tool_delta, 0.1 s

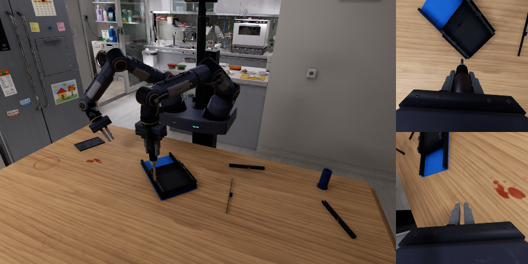R -471 635 1130, 55 79 -26, -78 38 -50, 8. L -166 488 775, 0 100 1, 93 0 -38, 32. Base. Camera 723, 1 46 89, 100 -3 0

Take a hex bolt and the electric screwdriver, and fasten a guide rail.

R461527473481485519501 L491508513500499500468 B500500500
